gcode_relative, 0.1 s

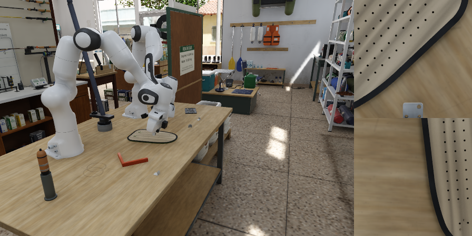R 478 -110 95, -26 -1 -96, -5 100 0, 34. L 398 139 84, -16 -20 -97, -79 62 0, 20. Camera 1134 -1221 605, -40 86 -32, 91 42 -2

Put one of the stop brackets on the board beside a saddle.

T1 G91 G1 X14.8 Y-17.3 Z0.2 A0.0 B0.0 C-0.4 S34.2
T2 G91 G1 X-16.4 Y-17.3 Z1.3 A0.4 B0.0 C-6.4 S18.0
